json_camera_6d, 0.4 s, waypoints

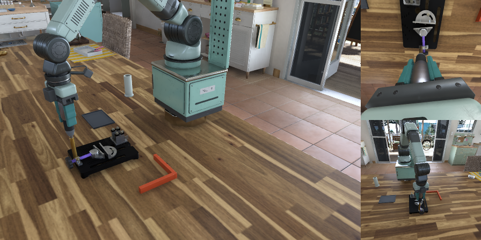R -348 -2 904, 1 87 49, 75 32 -58, 34. Camera 613, 1 -88 -47
{"arm": {"position": [-0.348, -0.002, 0.904], "rotation": [0.665, -0.367, 0.650, 0.746, 0.319, -0.584], "gripper": 0.034}}

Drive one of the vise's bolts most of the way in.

{"arm": {"position": [-0.347, -0.012, 0.901], "rotation": [0.666, -0.361, 0.653, 0.746, 0.323, -0.582], "gripper": 0.000}}
